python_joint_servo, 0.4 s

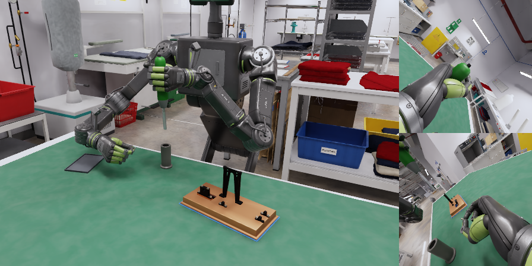R joints 35 35 -40 71 127 -68 -15, 466 -95 101, -54 79 -29, 81 58 8, 0, tips 17 39 106, 19 52 108, 7 44 71, -10 41 63, -22 39 57. L joints 37 13 -43 129 -16 -62 126, 493 -31 393, 53 -85 6, -84 -53 -13, 0, tips 35 -63 103, 20 -36 70, 6 -35 69, -9 -31 65, -21 -30 63. Torso joints 390. Base. Camera 1270 567 562, -83 -42 -36, -46 89 1
right.servo_j([0.609, 0.603, -0.695, 1.235, 2.221, -1.185, -0.267])
right.gripper.move(0.000)
right.move_thumb(0.017, 0.039, 0.106)
right.move_index(0.019, 0.052, 0.108)
right.move_middle(0.007, 0.044, 0.071)
right.move_ring(-0.010, 0.041, 0.063)
right.move_little(-0.022, 0.039, 0.057)
left.servo_j([0.642, 0.227, -0.756, 2.253, -0.276, -1.079, 2.192])
left.gripper.move(0.000)
left.move_thumb(0.035, -0.063, 0.103)
left.move_index(0.020, -0.036, 0.070)
left.move_middle(0.006, -0.035, 0.069)
left.move_ring(-0.009, -0.031, 0.065)
left.move_little(-0.021, -0.030, 0.063)
torso.move(0.390)
base.move(0.000, 0.000, 0.000)

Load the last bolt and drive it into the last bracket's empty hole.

right.servo_j([0.521, 0.494, -0.663, 1.262, 2.330, -1.110, -0.158])
right.move_thumb(0.017, 0.040, 0.106)
right.move_index(0.019, 0.052, 0.107)
right.move_ring(-0.010, 0.041, 0.062)
left.servo_j([0.749, 0.186, -0.841, 2.228, -0.256, -1.150, 2.234])
left.move_thumb(0.034, -0.066, 0.101)
left.move_index(0.020, -0.044, 0.056)
left.move_middle(0.005, -0.047, 0.059)
left.move_ring(-0.011, -0.043, 0.054)
left.move_little(-0.021, -0.040, 0.049)
